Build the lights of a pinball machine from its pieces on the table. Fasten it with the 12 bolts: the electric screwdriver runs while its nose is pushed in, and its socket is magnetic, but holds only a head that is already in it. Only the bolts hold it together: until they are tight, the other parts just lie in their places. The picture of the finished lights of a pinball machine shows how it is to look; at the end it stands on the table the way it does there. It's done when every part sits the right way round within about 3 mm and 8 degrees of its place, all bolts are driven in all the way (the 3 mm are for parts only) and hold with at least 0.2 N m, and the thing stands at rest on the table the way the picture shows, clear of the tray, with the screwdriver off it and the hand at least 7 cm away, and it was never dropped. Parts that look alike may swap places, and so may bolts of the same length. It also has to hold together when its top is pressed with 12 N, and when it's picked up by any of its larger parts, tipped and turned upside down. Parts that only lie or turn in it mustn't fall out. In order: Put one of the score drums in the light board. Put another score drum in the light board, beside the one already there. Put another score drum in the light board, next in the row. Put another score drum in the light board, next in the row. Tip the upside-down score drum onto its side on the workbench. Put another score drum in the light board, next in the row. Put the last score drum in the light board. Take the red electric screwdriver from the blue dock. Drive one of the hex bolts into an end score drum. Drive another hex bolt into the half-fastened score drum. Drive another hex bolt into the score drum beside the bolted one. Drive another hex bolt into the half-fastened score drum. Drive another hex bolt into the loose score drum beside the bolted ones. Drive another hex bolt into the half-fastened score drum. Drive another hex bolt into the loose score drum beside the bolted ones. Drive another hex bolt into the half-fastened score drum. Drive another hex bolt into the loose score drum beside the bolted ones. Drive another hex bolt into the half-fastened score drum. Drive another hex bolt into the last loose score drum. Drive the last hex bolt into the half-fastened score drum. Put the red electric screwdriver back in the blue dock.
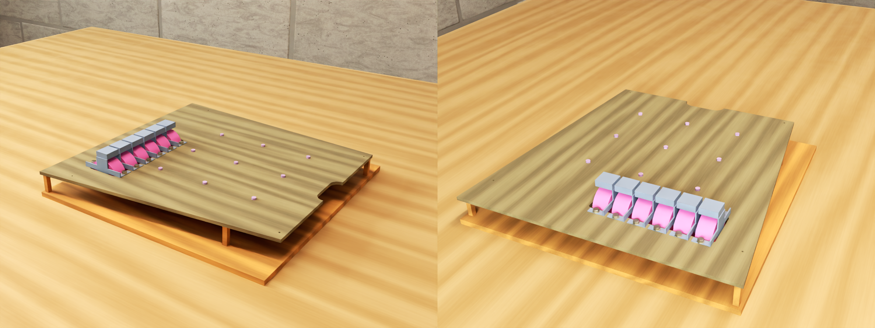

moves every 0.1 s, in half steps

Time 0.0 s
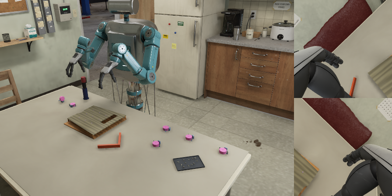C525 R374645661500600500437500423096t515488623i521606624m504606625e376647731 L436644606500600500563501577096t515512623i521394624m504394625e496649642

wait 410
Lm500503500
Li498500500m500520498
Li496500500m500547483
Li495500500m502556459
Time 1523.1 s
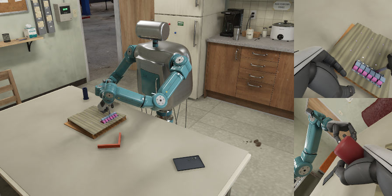C525 R444683634594502467467506406000t535565602i520539566m506539565e430684740 L436682596527568568585450516014t515474624i515432625m507456574e510662576

hold
R500504500
R500506500m499508492
hold
hold
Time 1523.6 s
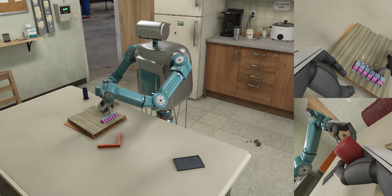C525 R444684634594502467467506406000t535565602i520539566m505539565e430684740 L436682596527568568585450516014t515474624i515432625m507456574e510662576

hold
Rm500508492
hold
R500506498
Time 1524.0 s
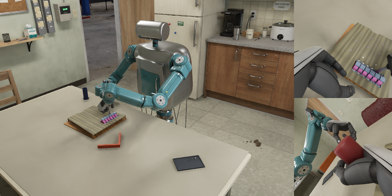C525 R444684634594502467467506406000t535565602i520539566m505539565e430684740 L436682596527568568585450516014t515474624i515432625m507456574e510662576

hold
R498506500
hold
hold
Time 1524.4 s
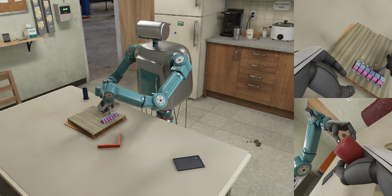C525 R444684634594502467467507406000t535565602i520539566m505539565e430684740 L436681596527568568585450516014t515474624i515432625m507456574e510662576

Rm501508492
R500506500
hold
hold
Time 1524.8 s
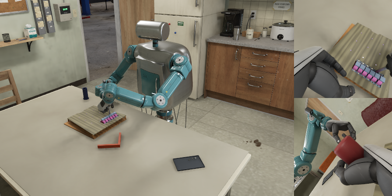C525 R444684634594502467467506406000t535565602i520539566m506539565e431684740 L436682596527568568585450516014t515474624i515432625m507456574e510662576

R500506500
Ri501509491m500508492
hold
R500506500
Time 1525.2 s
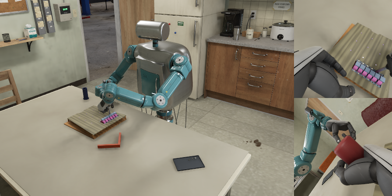C525 R444684634594502467467506406000t535565602i520539566m506539565e431684740 L436681596527568568585450516014t515474624i515432625m507456574e510662576

hold
Rm499508492
R500506500
hold
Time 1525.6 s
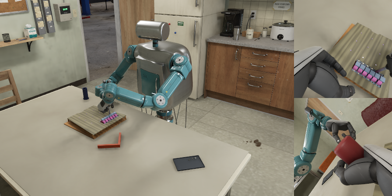C525 R444685634594502467467506406000t535565602i520539566m505539565e431684740 L436681596527568568585450516014t515474624i515432625m507456574e510662576

R500506500
hold
hold
hold
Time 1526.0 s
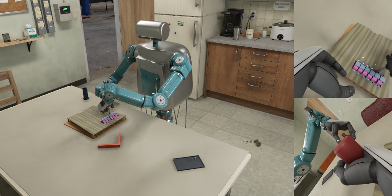C525 R444685634594502467467506406000t535565602i520539566m505539565e431684740 L436681596527568568585450516014t515474624i515432625m507456574e510662576

hold
Rm500508492
Ri501509492
hold
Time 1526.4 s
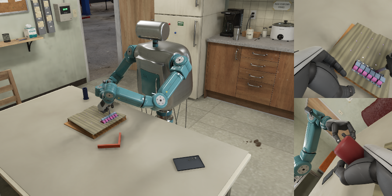C525 R444685634594502467467506406000t535565602i520539566m505539565e431684740 L436681596527568568585450516014t515474624i515432625m507456574e510662576

hold
Rm501508492
hold
hold
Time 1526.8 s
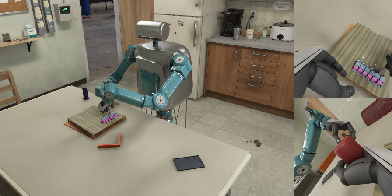C525 R444685634594502467467506406000t535565602i520539566m506539565e431684740 L436681596527568568585450516014t515474624i515432625m507456574e510662576

hold
hold
hold
hold
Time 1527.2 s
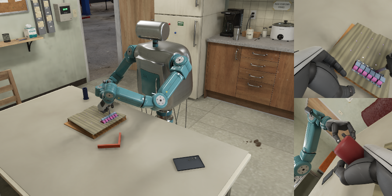C525 R444685634594502467467506406000t535565602i520539566m506539565e431684740 L436681596527568568585450516014t515474624i515432625m507456574e510662576

hold
Ri501509492m500508493
hold
Rm499508493
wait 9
Rm501508492
hold
hold
hold
hold
Rm500508492
hold
hold
hold
hold
hold
Rm499508492
hold
hold
hold
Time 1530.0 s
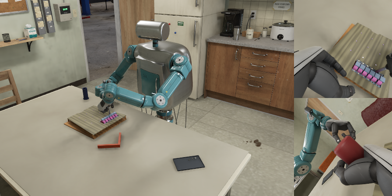C525 R444685634594502467467506406000t535565602i520539566m506539565e431684740 L436681596527568568585450516014t515474624i515432625m507456574e510662576

hold
Rm500508492
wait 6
Rm501508492
hold
hold
hold
R500502500
R500492500m500508492
R500476500
R500454500
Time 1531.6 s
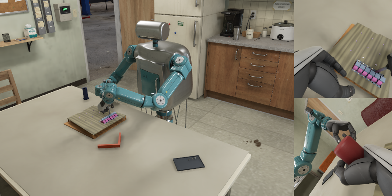C525 R444683634594501467467507406000t535565602i520539566m506539565e430684741 L436682596528568568585450516014t515474624i515432625m507456574e510662576

R500434510498496498500i501509492
R499436533498486500500
R497450551500478500500
R495470556500476500500
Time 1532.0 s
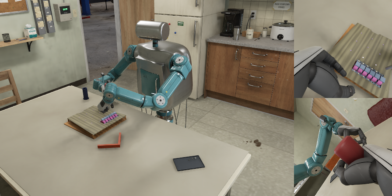C525 R444670640597501475475506403000t535565602i520539566m506539565e426679744 L436681596527568568585450516014t515474624i515432625m507456574e510662576

R497484545500480500500
R498494525500488502500e491488506
R499498506m499508492
hold
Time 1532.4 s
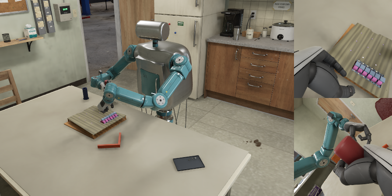C525 R443669646599501484484506401000t535565602i520539566m505539565e424676745 L436681596527568568585450516014t515474624i515432625m507456574e510662576

hold
Rm500508492
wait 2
B500502501
Rm501508492 B500509505
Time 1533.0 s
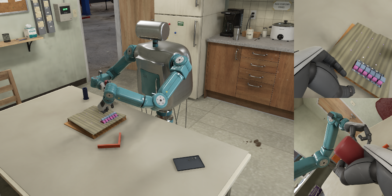C525 R444669646599501485485506401000t535565602i520539566m505539565e424676745 L436682595527568568585450516014t515474624i515432625m507456574e511662576

Ri502509492 B499521512
B498534520
B497545527
B496553532
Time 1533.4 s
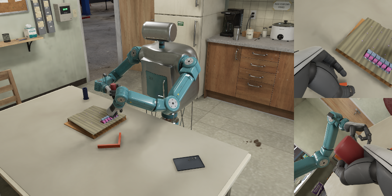C525 R458669629600501492492506401000t535565602i521539566m506539565e430676729 L454682578523568570584450522014t515474624i515432625m507456574e526662565

B495558535
Ri501509492 B495561536
B495561536
B495558534
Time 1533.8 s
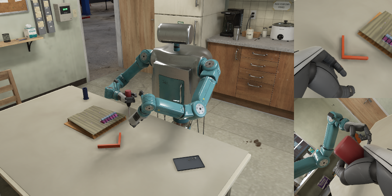C525 R485669603600501503503506400000t535565602i520539566m506539565e446676700 L487682552515568572581450531014t515474624i515432625m507456574e559662548

B496552531
B497543526
Rm499508492 B498532520
B499520513
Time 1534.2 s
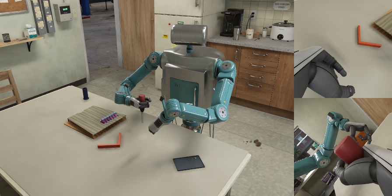C525 R504668587599501510510507401000t535565602i520539566m505539565e459676680 L509682537509568573578450537014t515474624i515432625m507456574e585662537

B500509506
Ri501509492 B501508504
B504517510
B506530518
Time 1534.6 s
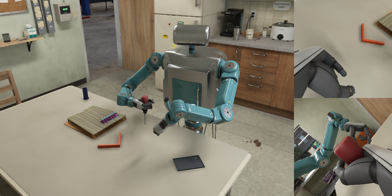C525 R509669582599501513513506401000t535565602i520539566m505539565e463676673 L516681532508568573577450539014t515474624i515432625m507456574e591662534

B508542526
Ri501509492m501508492 B509552531
B511558534
B511560536
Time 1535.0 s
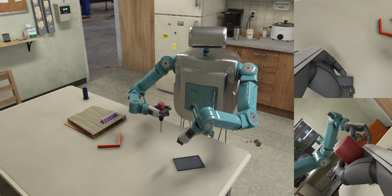C525 R533669559597501522522506403000t535565602i520539566m506539565e476676648 L545682509500568573573450546014t515474624i515432625m507456574e617662521

B511560537
B510557535
B509552531
B508544526
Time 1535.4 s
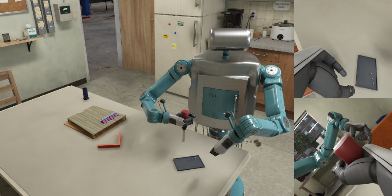C525 R561669538595501532532507406000t535565602i520539566m506539565e496676620 L578682490492568573568450553014t515474624i515432625m507456574e650662508

Rm500508492 B506533521
B504521514
B502508506
hold
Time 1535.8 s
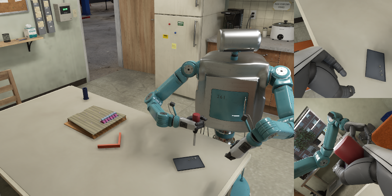C525 R571668532593501536536507407000t535565602i520539566m506539565e505676608 L589682484490568573566450556014t515474624i515432625m507456574e663662504

hold
hold
hold
hold
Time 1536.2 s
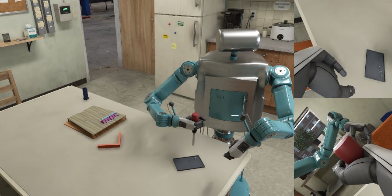C525 R570669532593501535535506407000t535565602i520539566m506539565e504676609 L588682485490568573566450556014t515474624i515432625m507456574e663662505

R500500500498500500500
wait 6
Rm499508492
hold
hold
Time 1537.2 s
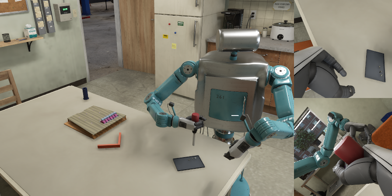C525 R570669532593501535535506407000t535565602i520539566m505539565e504677609 L588682485490568573566450556014t515474624i515432625m507456574e663662505

Rm500508492
Ri501509491
hold
hold
hold
Rm501508492
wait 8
Ri502509492
hold
hold
hold
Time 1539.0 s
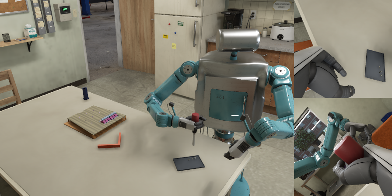C525 R570669532593501535535506407000t535565602i521539566m506539565e504677609 L588682485490568573566450556014t515474624i515432625m507456574e663662505

hold
hold
hold
Rm499508492
Ri501509491
hold
hold
hold
Ri501509492
hold
Rm501508492
hold
hold
hold
hold
hold
hold
hold
hold
Rm500508492
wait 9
Ri501509491
Rm499508492
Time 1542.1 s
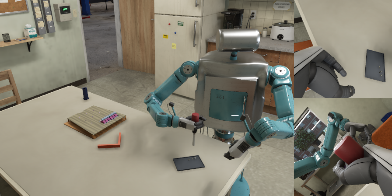C525 R570669532593501535535506407000t535565602i520539566m506539565e504677609 L588682485490568573566450556014t515474624i515432625m507456574e663662505

hold
hold
hold
hold
Rm501508492
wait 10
Ri501509492
hold
hold
hold
hold
hold
hold
hold
hold
hold
Rm500508492
hold
hold
hold
hold
hold
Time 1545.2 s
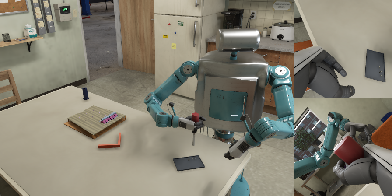C525 R570669532593501535535506407000t535565602i520539566m505539565e504677609 L588682485490568573566450556014t515474624i515432625m507456574e663662505

R498510502500494502500
R495528507500480502500
R491540510500470500500
R490548510498466500500
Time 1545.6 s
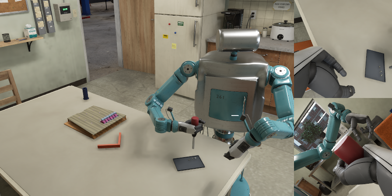C525 R568675534587500549549506413000t535565602i520539566m505539565e506678604 L588682485490568573566450556014t515474624i515432625m507456574e663662505

R490552510498466500500
R491554510500470502500
R495546507500478502500
R499532504i502509491
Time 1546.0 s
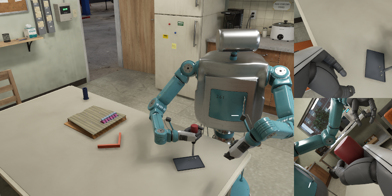C525 R567686537576500565565506424000t535565602i520539566m505539565e510680595 L588682485490568573566450556014t515474624i515432625m507456574e663662505

R500520500
R500512500
R498506500
hold
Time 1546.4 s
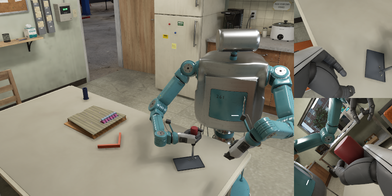C525 R566688537576500565565506424000t535565602i521539566m506539565e511681595 L588682485490568573566450556014t515474624i515432625m507456574e663662505

R500500500
hold
hold
Ri501509491
hold
hold
hold
hold
hold
hold
Ri501509492
hold
Rm499508492
hold
hold
hold
Rm500508492
hold
Rm501508492
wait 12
Ri501509491
hold
hold
hold
hold
hold
hold
hold
hold
hold
hold
Rm499508492
hold
hold
R500502500
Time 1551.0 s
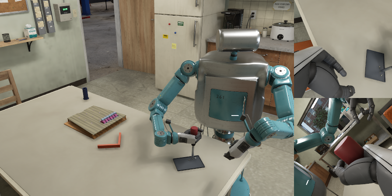C525 R566688537576500565565506424000t535565602i520539566m505539565e511681595 L588682485490568573566450556014t515474624i515432625m507456574e663662505

R500508500
R500512500m501508492
R500510498
R500506498
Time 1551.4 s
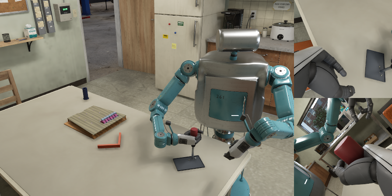C525 R566690537576500565565506424000t535565602i520539566m505539565e512682594 L588682485490568573566450556014t515474624i515432625m507456574e663662505

hold
hold
hold
hold
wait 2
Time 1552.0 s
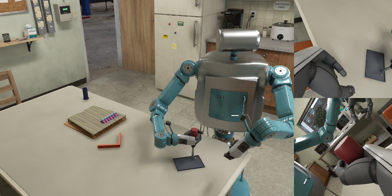C525 R566691537576500565565506424000t535565602i520539566m506539565e512682594 L588682485490568573566450556014t515474624i515432625m507456574e663662505

hold
hold
hold
hold
